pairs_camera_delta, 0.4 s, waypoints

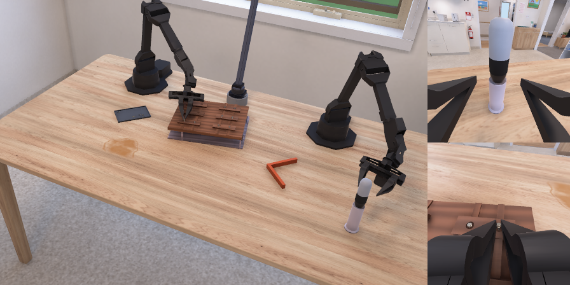R -123 -108 1840, -8 97 -21, -100 -9 0, 6. L 505 151 1430, -64 64 -43, -75 -41 51, 62. Camera 1085, 4 -81 -59

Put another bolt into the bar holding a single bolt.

R: position x=-1 y=+2 z=+1 rotation rx=-0.1 ry=+0.2 rz=+0.0 grip=-6 | L: position x=+0 y=+0 z=+0
